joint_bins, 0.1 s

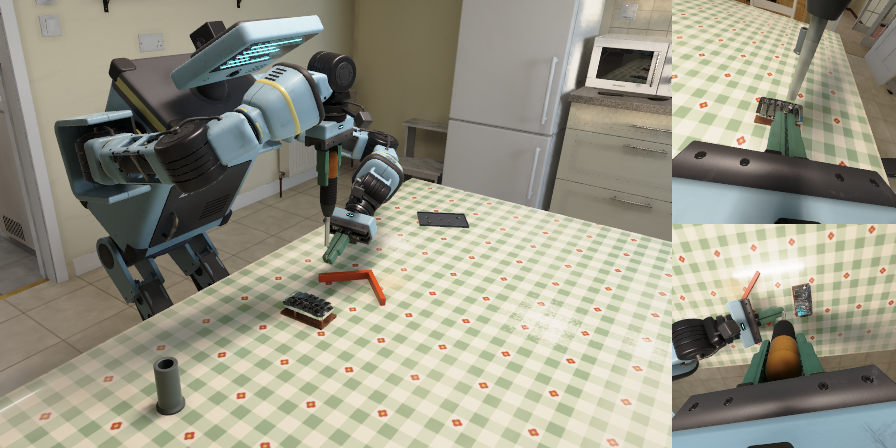R joints 133 11 -70 84 -80 113 71, 493 -21 1060, -1 0 -100, 10 -99 0, 34. L joints 100 41 -81 108 -75 34 -37, 491 -7 868, 6 -88 -47, -100 -7 0, 2. Torso joints 339. Base. Camera 1109 -866 1429, -52 74 -41, 81 59 3

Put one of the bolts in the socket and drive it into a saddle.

128 127 129 127 128 129 113 0 128 128 128 128 128 128 128 0 128 128 128 128
